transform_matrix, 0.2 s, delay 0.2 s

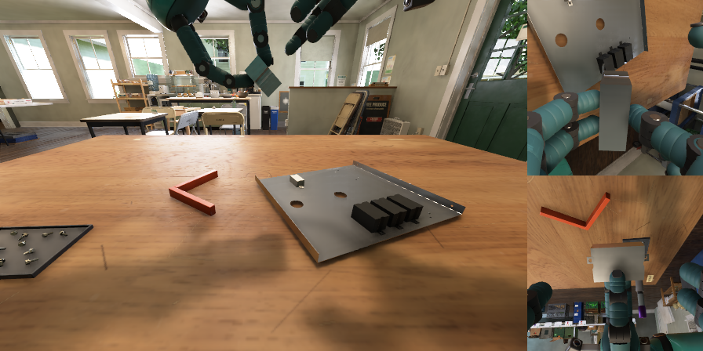R 473 -46 277, 0 70 -71, -100 0 0, 103, tips 0 -61 146, 12 59 147, -12 59 147. L 471 13 242, -1 -71 -71, 0 -71 71, 17, tips 0 17 145, 12 -17 146, -12 -18 146. Base. Head 0 24. Camera 192 0 212, 91 0 -41, 0 -100 0
right matrix: 0.001 -1.000 -0.002 0.473 -0.709 -0.002 0.705 -0.046 -0.705 0.001 -0.709 0.277; gripper: 0.103; thumb: 0.000 -0.061 0.146; index: 0.012 0.059 0.147; middle: -0.012 0.059 0.147
left matrix: 1.000 0.001 -0.007 0.471 -0.004 -0.706 -0.708 0.013 -0.006 0.708 -0.706 0.242; gripper: 0.017; thumb: 0.000 0.017 0.145; index: 0.012 -0.017 0.146; middle: -0.012 -0.018 0.146
base: 0.000 0.000 0.000
head: 0.000 0.420

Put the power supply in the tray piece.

right index: 0.012 0.060 0.147; middle: -0.012 0.060 0.147
left matrix: 1.000 0.001 -0.007 0.471 -0.004 -0.705 -0.709 0.013 -0.006 0.709 -0.705 0.243; gripper: 0.003; thumb: 0.000 0.004 0.141; index: 0.012 -0.007 0.143; middle: -0.012 -0.007 0.142
base: 0.036 0.055 -0.001
head: 0.000 0.422
